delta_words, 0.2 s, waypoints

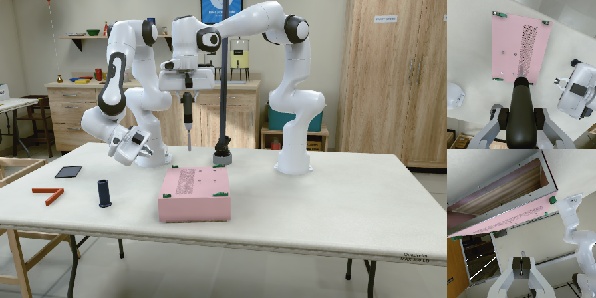R -296 430 1354, 86 50 -4, 23 -31 92, 2. L -134 212 1311, 1 100 -3, -98 1 -18, 32. Camera 617, 0 29 96, 100 1 0

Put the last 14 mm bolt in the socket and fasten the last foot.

R right 33 up 4 near 15 tipnear 5 ccw 5 tipright 6 close 2 L up 1 tipaway 0 close 32
